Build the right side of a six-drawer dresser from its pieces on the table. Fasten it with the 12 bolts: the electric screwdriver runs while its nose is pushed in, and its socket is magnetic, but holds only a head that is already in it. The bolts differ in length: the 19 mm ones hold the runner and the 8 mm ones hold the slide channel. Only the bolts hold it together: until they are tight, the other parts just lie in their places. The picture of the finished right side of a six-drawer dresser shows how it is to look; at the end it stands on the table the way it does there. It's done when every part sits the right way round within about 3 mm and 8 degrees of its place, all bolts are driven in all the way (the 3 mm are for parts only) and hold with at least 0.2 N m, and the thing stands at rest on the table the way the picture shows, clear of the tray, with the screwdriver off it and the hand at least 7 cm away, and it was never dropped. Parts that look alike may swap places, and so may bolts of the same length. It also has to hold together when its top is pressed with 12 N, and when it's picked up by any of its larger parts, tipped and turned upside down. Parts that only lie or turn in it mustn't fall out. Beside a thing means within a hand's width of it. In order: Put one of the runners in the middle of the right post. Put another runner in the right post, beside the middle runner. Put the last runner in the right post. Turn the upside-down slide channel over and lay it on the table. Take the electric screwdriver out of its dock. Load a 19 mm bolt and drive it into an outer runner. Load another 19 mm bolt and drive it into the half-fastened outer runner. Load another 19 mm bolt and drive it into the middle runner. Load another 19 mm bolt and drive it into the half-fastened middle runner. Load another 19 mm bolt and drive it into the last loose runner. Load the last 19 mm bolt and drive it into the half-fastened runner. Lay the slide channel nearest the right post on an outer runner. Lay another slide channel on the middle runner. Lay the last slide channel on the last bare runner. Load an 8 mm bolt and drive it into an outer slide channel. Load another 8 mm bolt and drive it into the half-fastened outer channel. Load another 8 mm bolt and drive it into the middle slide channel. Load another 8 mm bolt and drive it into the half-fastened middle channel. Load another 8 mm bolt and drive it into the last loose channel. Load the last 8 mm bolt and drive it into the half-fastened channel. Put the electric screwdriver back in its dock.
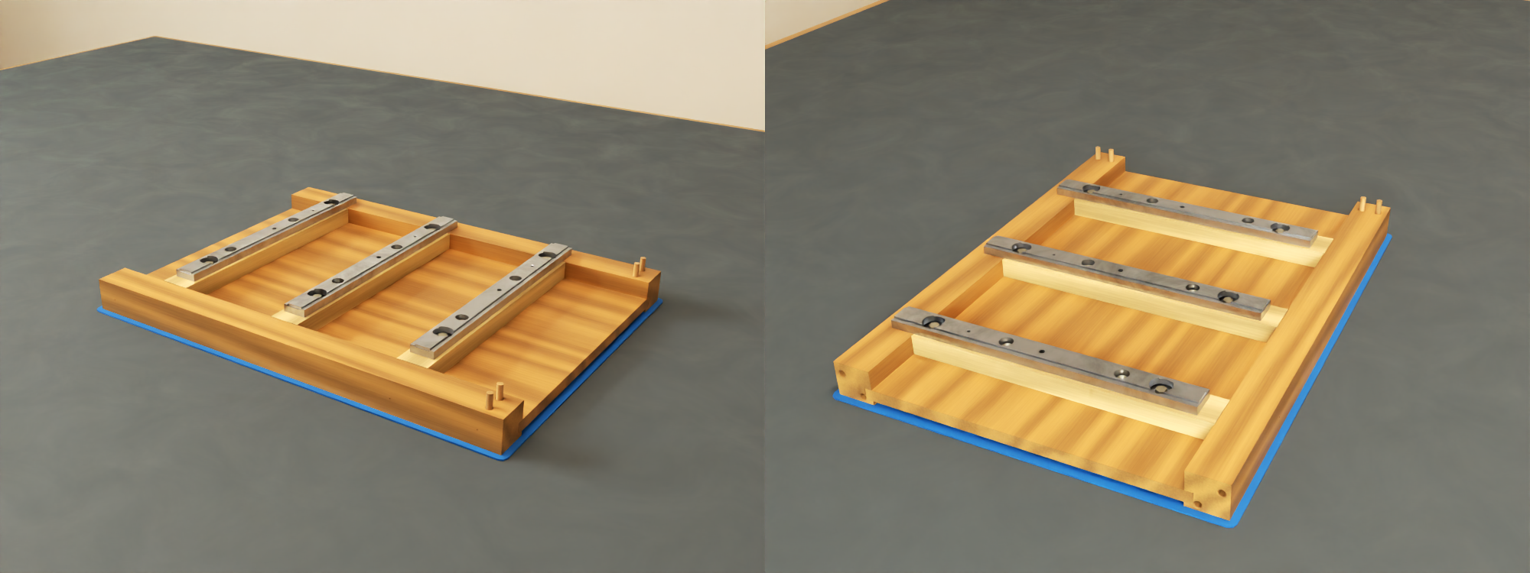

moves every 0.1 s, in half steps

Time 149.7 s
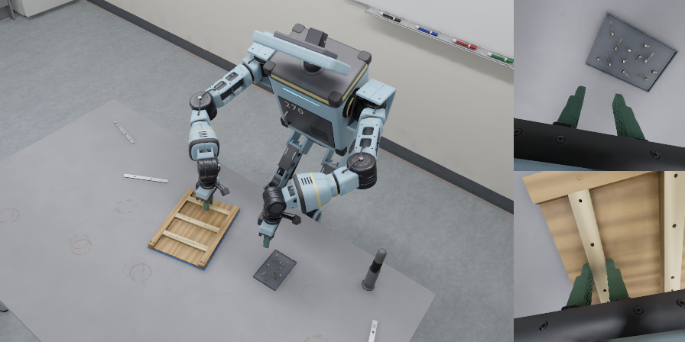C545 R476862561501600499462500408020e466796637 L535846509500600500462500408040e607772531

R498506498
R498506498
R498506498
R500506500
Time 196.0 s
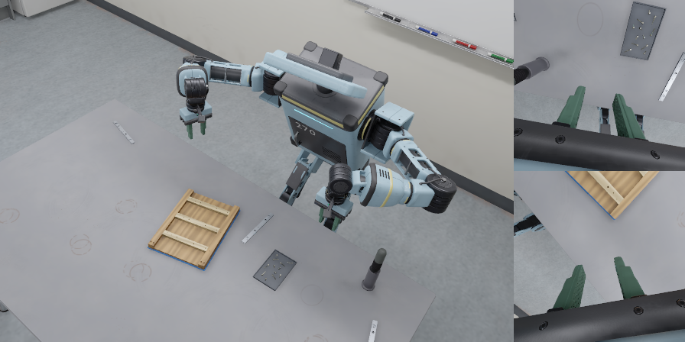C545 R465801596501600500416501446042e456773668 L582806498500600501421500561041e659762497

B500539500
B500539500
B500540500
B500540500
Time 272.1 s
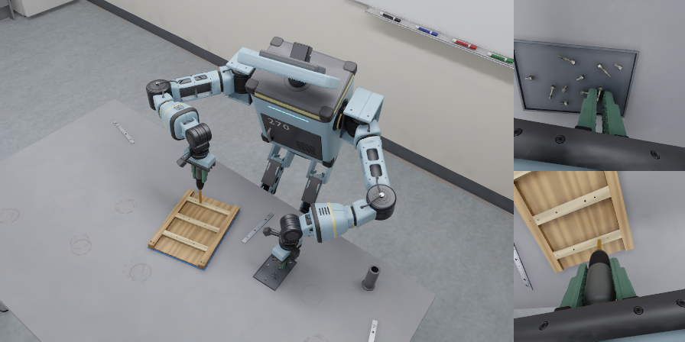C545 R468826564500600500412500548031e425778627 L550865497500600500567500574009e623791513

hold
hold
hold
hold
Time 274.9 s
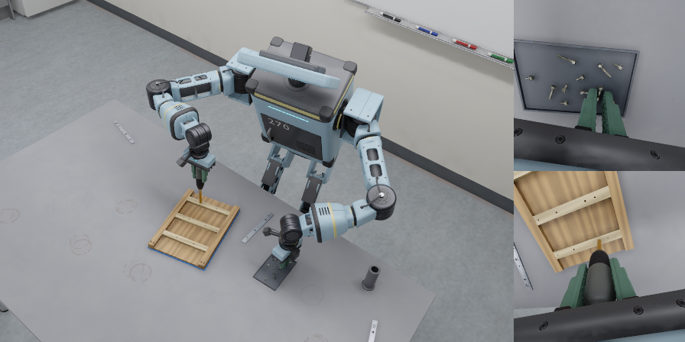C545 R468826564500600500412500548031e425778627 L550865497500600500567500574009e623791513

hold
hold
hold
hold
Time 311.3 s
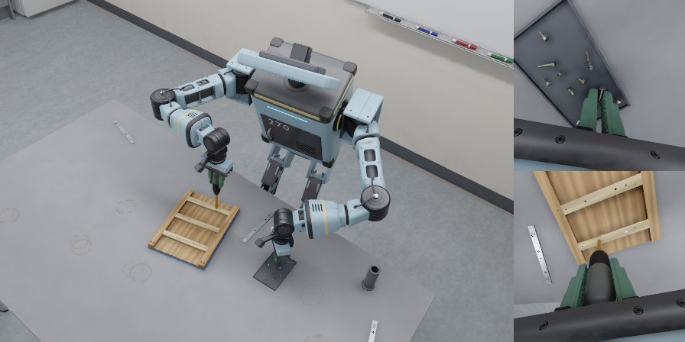C545 R485825557500600500412500548031e432778613 L544865503500600500480500598008e619792512

hold
hold
hold
hold
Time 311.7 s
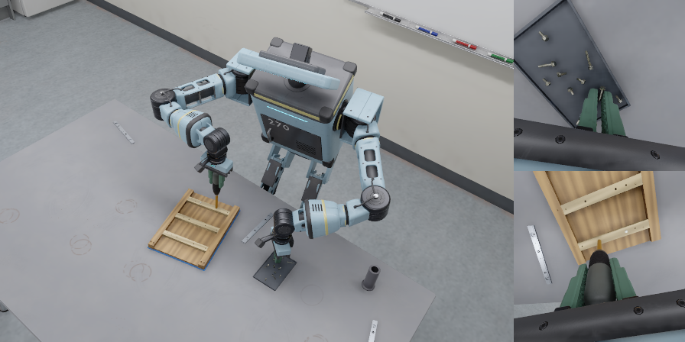C545 R485825557500600500412500548031e432778613 L544865503500600500480500598008e619792512

R500508500
hold
hold
R500508500
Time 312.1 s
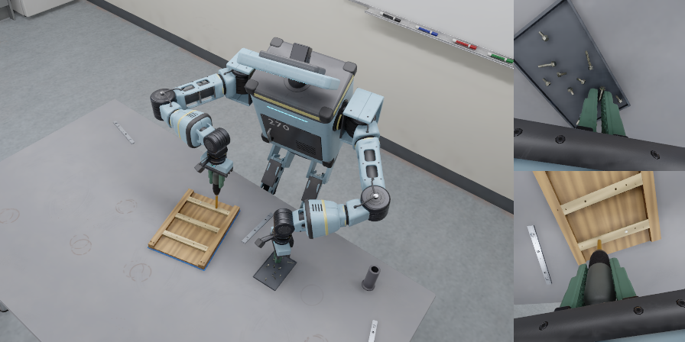C545 R485825557500600501412500548031e432778612 L544865503500600500480500598008e619792512

hold
hold
R500508500
hold
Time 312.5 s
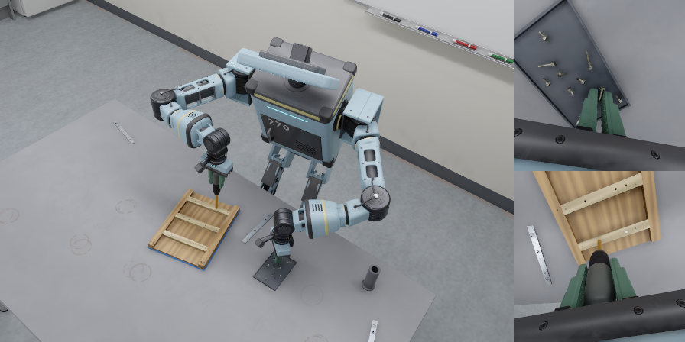C545 R485826557500600501412500548031e432778612 L544865503500600500480500598008e619792512

R500508502
hold
R498508500
hold
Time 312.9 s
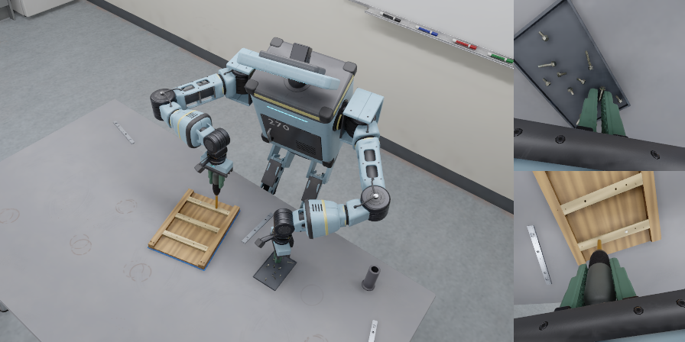C545 R485826557501600500412500548031e432778613 L544865503500600500480500598008e619792512

R500508500
hold
hold
R500508500
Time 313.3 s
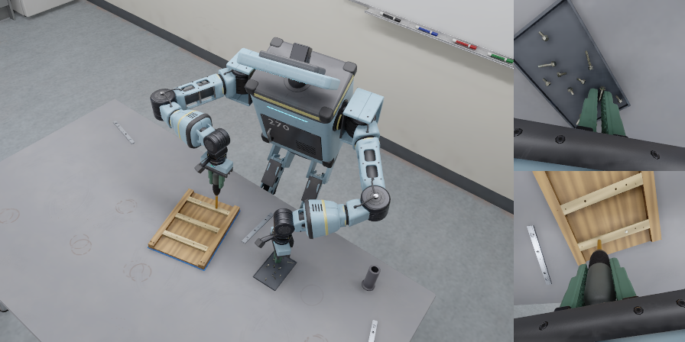C545 R485826557500600500412500548031e432778613 L544865503500600500480500598008e619792512

hold
hold
R500508500
hold
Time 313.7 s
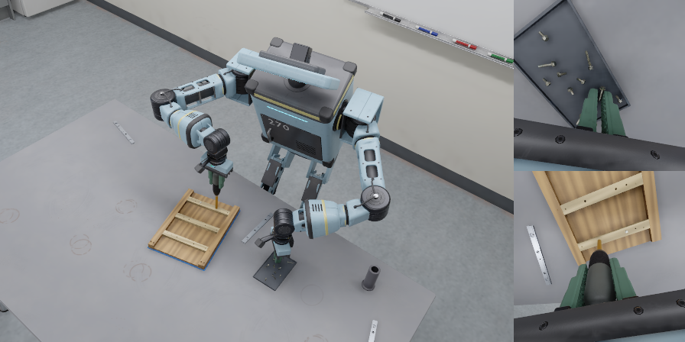C545 R485826557500600501412500548031e432779613 L544865503500600500480500598008e619792512

hold
R498508500
hold
R500508500
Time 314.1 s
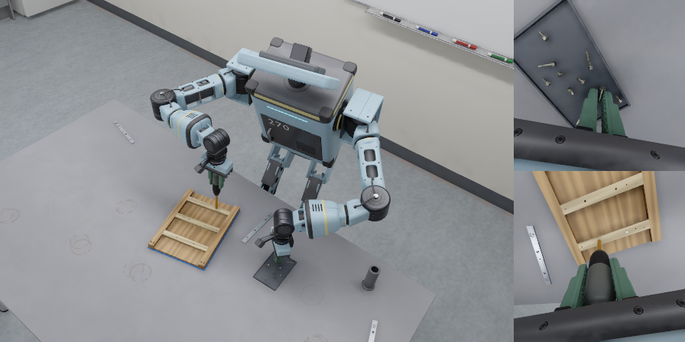C545 R485826557501600501412500548031e432779613 L544865503500600500480500598008e619792512

hold
R500508500
hold
hold
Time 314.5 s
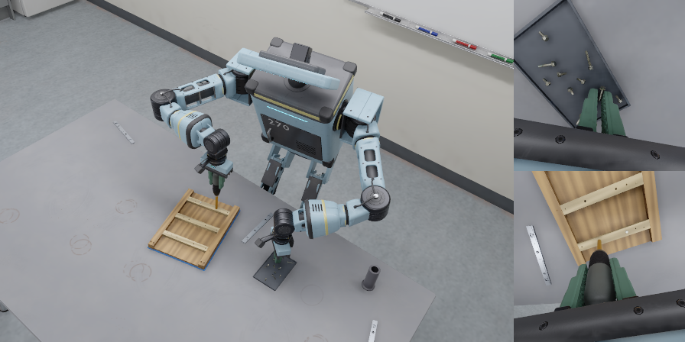C545 R485826557500600501412500548031e432779613 L544865503500600500480500598008e619792512

hold
R500508500
hold
hold
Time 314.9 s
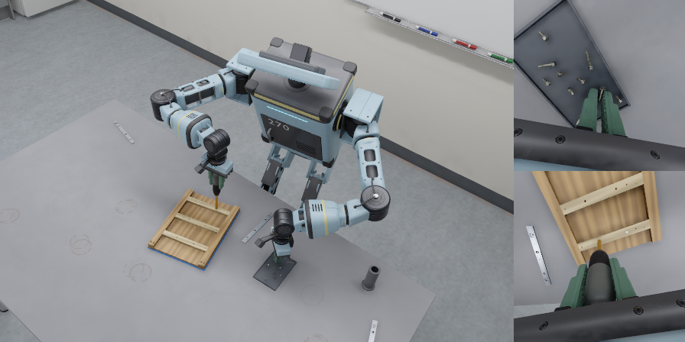C545 R485827557500600501412500548031e432779613 L544865503500600500480500598008e619792512

R500508502
hold
hold
R498508500
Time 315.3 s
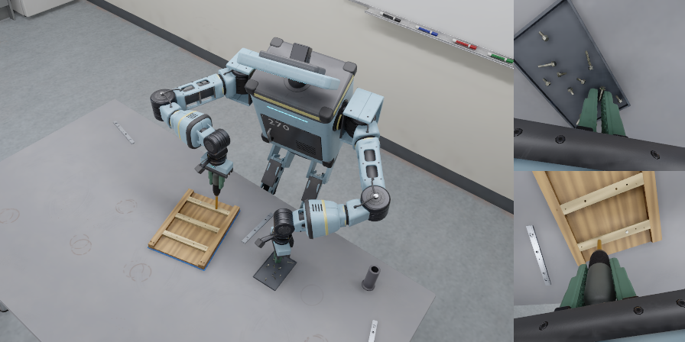C545 R485827557500600500412500548031e432779613 L544865503500600500480500598008e619792512

hold
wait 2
R500510502
hold
hold
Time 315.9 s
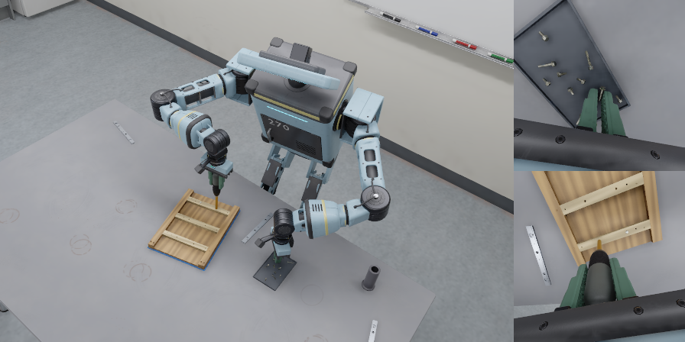C545 R485827557500600500412500548031e432779613 L544865503500600500480500598008e619792512

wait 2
R498508500
R498504500
R500500500
R500500502
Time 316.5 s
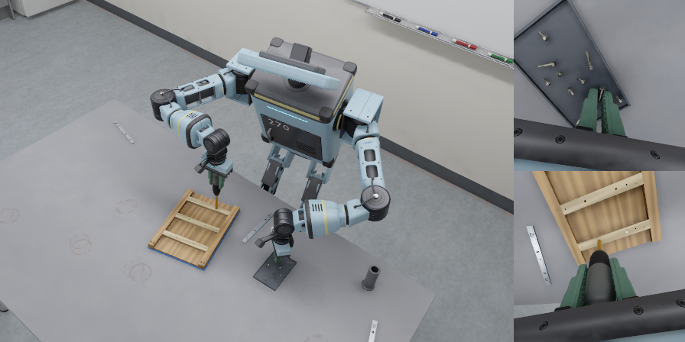C545 R485826557500600500412500548031e432779613 L544865503500600500480500598008e619792512

hold
hold
hold
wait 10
L500502498500500500492
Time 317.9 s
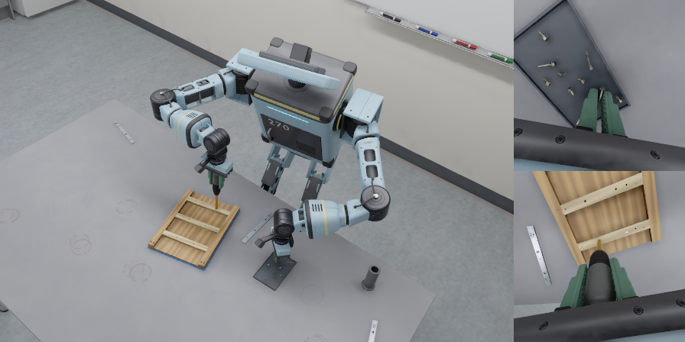C545 R485826557500600500412500548031e432779613 L544865503500600500480500598008e619792512

hold
hold
hold
R498502500 L500498500
R500494500 L498490500
